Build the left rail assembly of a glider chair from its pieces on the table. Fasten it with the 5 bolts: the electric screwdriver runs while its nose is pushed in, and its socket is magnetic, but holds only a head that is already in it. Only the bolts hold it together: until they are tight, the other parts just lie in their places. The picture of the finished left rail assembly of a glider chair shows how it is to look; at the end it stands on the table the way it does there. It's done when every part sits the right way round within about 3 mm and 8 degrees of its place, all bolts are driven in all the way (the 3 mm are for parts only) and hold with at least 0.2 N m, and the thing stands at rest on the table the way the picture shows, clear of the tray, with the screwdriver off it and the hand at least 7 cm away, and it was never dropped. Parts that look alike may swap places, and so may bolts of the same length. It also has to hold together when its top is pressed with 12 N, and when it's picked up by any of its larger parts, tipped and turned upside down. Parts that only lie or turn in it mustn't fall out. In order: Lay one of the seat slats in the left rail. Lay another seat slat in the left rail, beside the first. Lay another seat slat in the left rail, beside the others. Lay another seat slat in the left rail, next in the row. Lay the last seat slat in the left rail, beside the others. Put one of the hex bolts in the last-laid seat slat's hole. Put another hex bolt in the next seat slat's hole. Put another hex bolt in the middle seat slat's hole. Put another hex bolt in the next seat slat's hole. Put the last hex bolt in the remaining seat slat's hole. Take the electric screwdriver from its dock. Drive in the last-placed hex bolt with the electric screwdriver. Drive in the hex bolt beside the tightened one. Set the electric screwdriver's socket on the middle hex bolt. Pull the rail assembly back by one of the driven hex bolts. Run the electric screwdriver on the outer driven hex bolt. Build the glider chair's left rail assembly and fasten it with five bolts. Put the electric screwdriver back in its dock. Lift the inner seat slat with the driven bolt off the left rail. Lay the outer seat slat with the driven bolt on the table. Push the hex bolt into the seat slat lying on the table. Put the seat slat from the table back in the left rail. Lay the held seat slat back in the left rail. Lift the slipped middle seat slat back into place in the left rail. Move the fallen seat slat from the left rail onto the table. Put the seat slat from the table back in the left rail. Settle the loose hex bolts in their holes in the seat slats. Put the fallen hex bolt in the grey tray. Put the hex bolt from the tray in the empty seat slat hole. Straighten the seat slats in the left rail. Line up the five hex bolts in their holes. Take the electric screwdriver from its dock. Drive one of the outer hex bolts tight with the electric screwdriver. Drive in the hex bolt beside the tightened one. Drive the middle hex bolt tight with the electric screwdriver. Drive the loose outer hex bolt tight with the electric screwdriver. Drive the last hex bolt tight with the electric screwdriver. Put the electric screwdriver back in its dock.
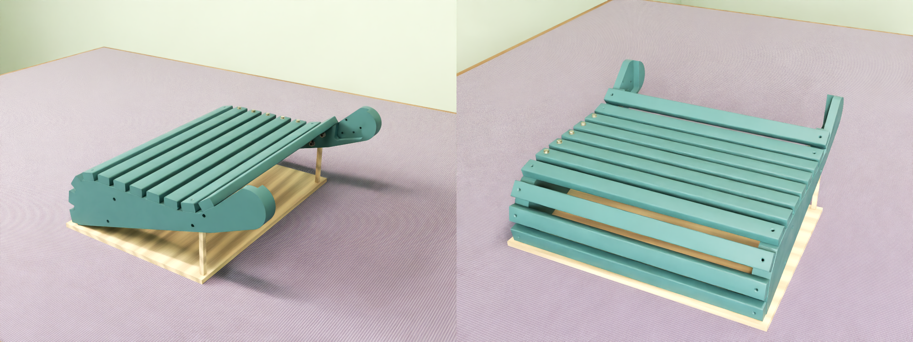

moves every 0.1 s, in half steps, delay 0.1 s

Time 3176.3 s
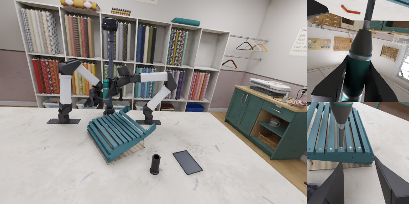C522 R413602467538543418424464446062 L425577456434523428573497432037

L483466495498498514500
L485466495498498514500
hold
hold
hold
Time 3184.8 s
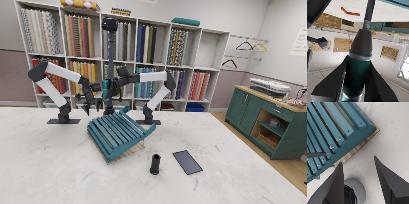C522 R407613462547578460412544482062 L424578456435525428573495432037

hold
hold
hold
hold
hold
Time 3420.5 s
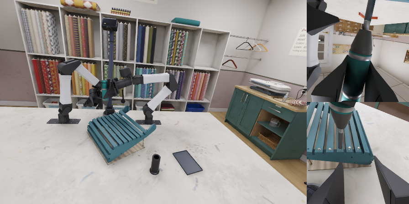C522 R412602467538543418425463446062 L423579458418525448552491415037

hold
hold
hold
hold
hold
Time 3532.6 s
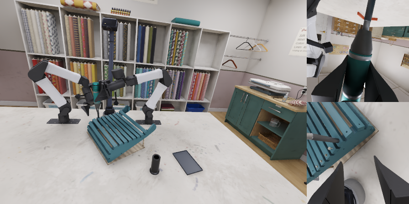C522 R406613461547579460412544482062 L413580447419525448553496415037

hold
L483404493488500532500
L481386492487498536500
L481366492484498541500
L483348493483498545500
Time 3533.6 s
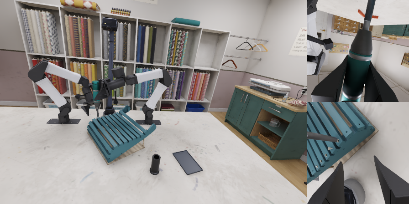C522 R406613461547579460412544482062 L413576447418523447553496416037

L505378504489498530500
L515402513492500529500
L523420521493498531500
L532422526491498537500
L537424530489498543500
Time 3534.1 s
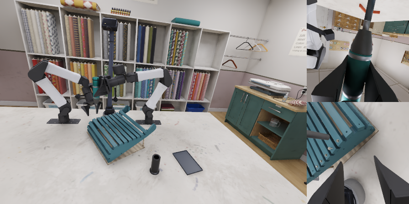C522 R406613461547579460412544482062 L413572448418521447553497415037

L536436525
L528436517491496539500
L516424509491496539500
hold
L498412499491498537500
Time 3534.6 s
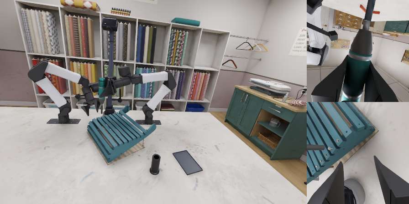C522 R406613461547579460412544482062 L420574452417519448553498415037

L495416496490498533500
L491420495491498531500
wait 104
R503496503498498499500
R503488503489496503500
R504482501479492508500
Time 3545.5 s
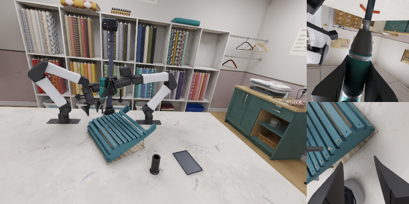C522 R406613461547579460412543482062 L420574453417518447553498415037

R502478499466488515500
R505472497455484520500
R506468495449482525500
R508464494442480527500
R507462496440478528500
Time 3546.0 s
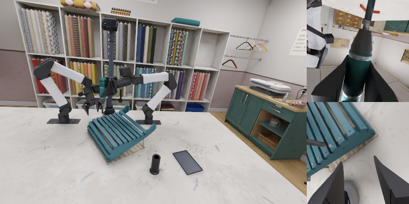C522 R406613462542576451410532471062 L420574453417518447553498415037

R511458499440476528500
R514456502440476528500
R519454508440474528500
R522454511440474528500
R525454514440472528500
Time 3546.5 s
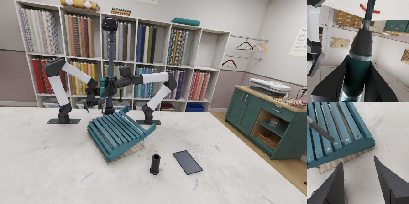C522 R407609463537566435411506455062 L420574453417518447553498415037

R526456518441472531500
R527458521441472531500
R528460525443472531500
R526462524448476528500
R523466521455478524500
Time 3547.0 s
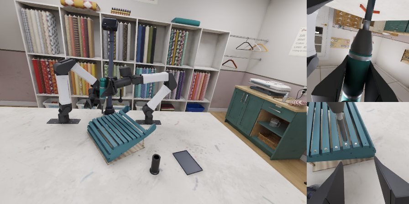C522 R411605465537552423418478446062 L420574453417518447553498415037

R518470516465482519500
hold
R510482507483490508500
hold
hold
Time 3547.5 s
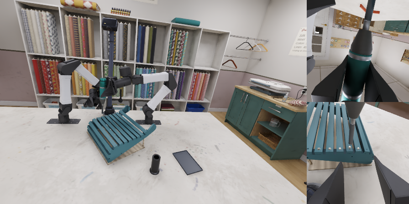C522 R412602467538544418424464446062 L420574453417518447553498415037

R508490509
hold
hold
hold
hold
hold
hold
hold
hold
hold
hold
hold
hold
hold
hold
hold
hold
hold
hold
hold
hold
hold
hold
hold
hold
hold
hold
hold
hold
hold
hold
L491418495491498531500
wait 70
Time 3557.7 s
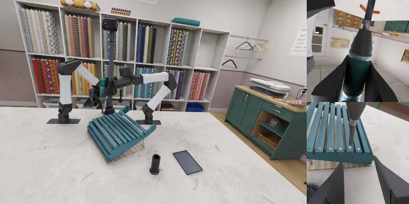C522 R412602467538543418425463445062 L420574453417518447553498415037

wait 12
L490420493489500530500
L486424490487506530500
L484424489485512529500
L485418494483520530500
L487414496478524531500
L485412502476530531500
L483412508476534531500
L483410509474536530500
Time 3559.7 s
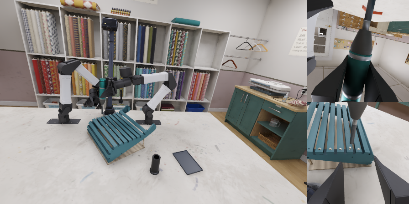C522 R412602467538543418425463445062 L420574451414518452548497412037

L481406509474534530500
L479400508474532530500
L479398508474528530500
hold
L482404505479516529500
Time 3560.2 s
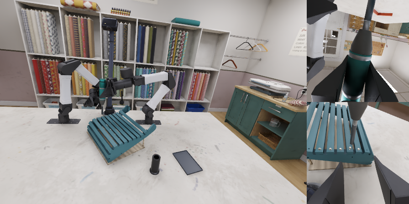C522 R412602467538543418425463445062 L420575452408518465535495407037

L486414504481510528500
L489418503484506527500
hold
hold
hold
hold
hold
hold
hold
L490418497
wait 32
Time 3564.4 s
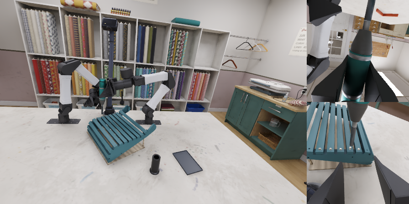C522 R412602467538543418425463445062 L419575453406518470530495405037

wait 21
R499500498503502497500
R489510488513510491500
R481516480525516486500
R475522472537522480500
R468528468547526474500
R466530467553528470500
R470534474555528468500
R473536479558526467500
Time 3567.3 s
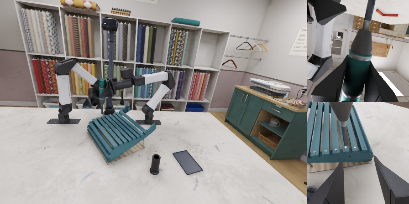C522 R410603463536550421418477448062 L419575453406518470530495405037

R477538487558526467500
R482538491560524468500
R487538496560524468500
R490538499560524468500
R494538505560524468500
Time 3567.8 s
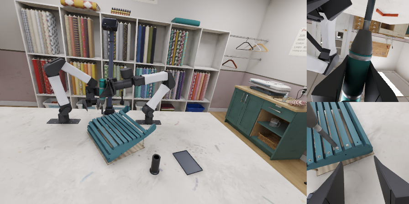C522 R406607460537564433411505456062 L419575453406518470530495405037

R498538508560522468500
R503536511560520468500
R506534514559520469500
R508530515552516472500
R508526517544512478500
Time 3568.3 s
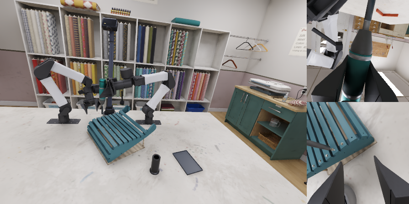C522 R405610459542574448410531471062 L419575453406518470530495405037

R508524517534508483500
R504520514524506490500
hold
hold
hold
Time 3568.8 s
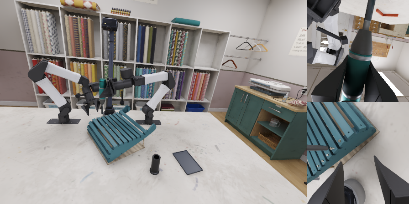C522 R407612461547578459412544481062 L419575453406518470530495405037

hold
hold
hold
hold
hold
hold
hold
hold
R498508499
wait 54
L490420497484502525500
L491434495486502521500
L489448495486502519500
L489452495487502517500
L489454495
L489456495489502516500
L487456494
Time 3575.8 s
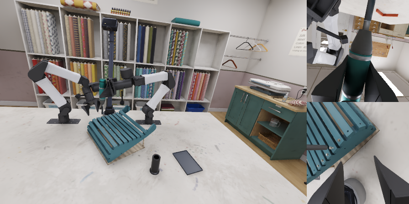C522 R407613462547578460412544482062 L419575453407519470530495405037

hold
L489454495
hold
hold
hold
hold
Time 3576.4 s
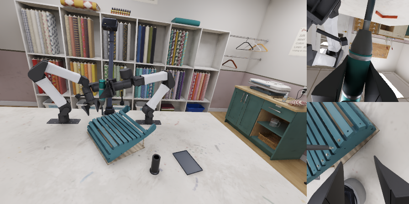C522 R407613462547578460412544482062 L419576453407520470530495405037

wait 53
L489442495
L485428494485502523500
L481416492484502527500
L481414492485502529500
L479414492
L481416492486502527500
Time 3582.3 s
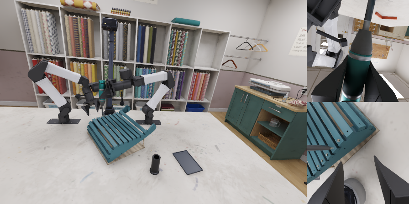C522 R407613462547578460412544482062 L419577453407521470530495405037

L481416492
L481418492486502527500
L481420492486502525500
L481422492
L481424492486500525500
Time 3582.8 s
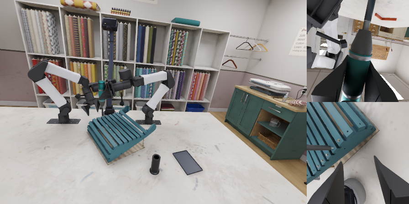C522 R407613462547578460412544482062 L419578453407522470530495405037

L483426493487500523500
L483428493
hold
hold
hold
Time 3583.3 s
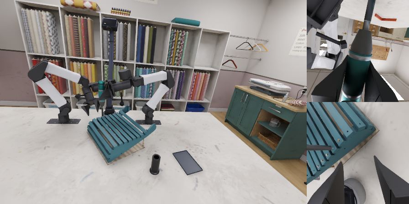C522 R407613462547578460412544482062 L418578453407522470529495405037

hold
hold
hold
hold
hold
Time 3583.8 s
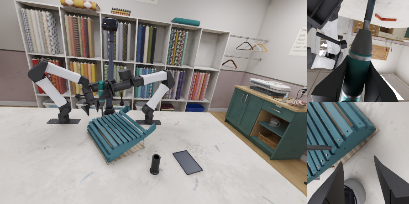C522 R407613461547578460412544482062 L418578453407522470529495405037

hold
hold
hold
hold
hold
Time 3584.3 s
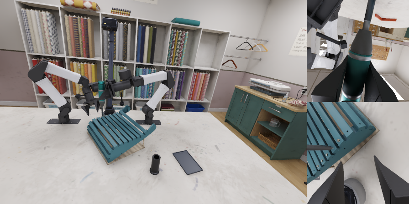C522 R407613461547578460412544482062 L418578453407522470529495405037

hold
hold
hold
hold
hold
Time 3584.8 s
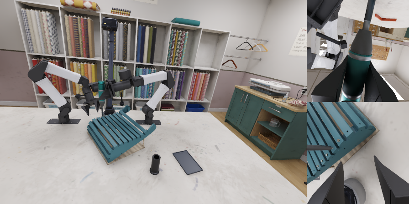C522 R407613461547578460412544482062 L418578453407522470529495405037

hold
hold
hold
hold
hold
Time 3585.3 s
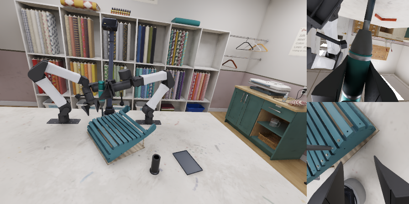C522 R407613461547578460412544482062 L418578453407522470529495405037

hold
hold
hold
hold
hold
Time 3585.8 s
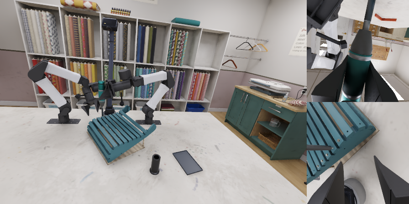C522 R407613461547578460412544482062 L418578453407522470529495405037

hold
hold
hold
hold
hold
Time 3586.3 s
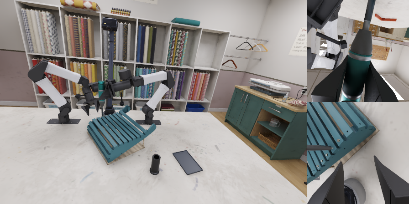C522 R407613461547578460412544482062 L418578453407522470529495405037

hold
hold
hold
hold
hold
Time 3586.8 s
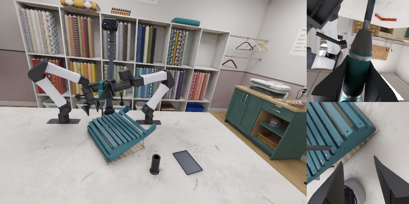C522 R407613461547578460412544482062 L418578453407522470529495405037

hold
hold
hold
hold
hold
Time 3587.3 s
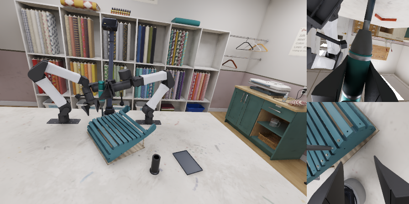C522 R406613461547578460412544482062 L418578453407522470529495405037

hold
hold
hold
hold
hold
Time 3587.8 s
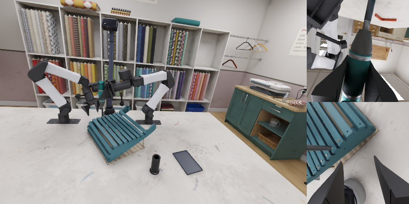C522 R406613461547578460412544482062 L418578453407522470529495405037

hold
hold
hold
hold
hold
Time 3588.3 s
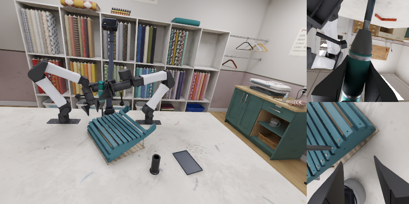C522 R406613461547578460412544482062 L418578453407522470529495405037

hold
hold
hold
hold
hold
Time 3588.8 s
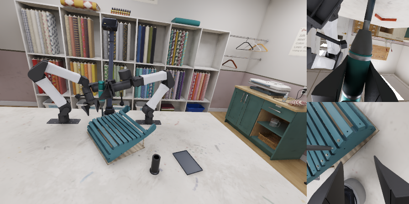C522 R406613461547578460412544482062 L418578453407522470529495405037

hold
hold
hold
hold
hold
